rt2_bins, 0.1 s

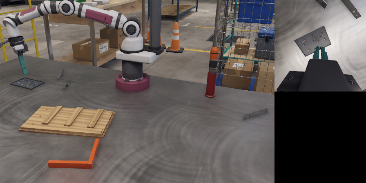R 221 -484 834, 0 13 -99, 55 83 11, 6. Camera 1176 582 1318, -82 -39 -41, -42 91 -1

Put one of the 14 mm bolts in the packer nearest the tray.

0 139 144 131 139 119 146 254
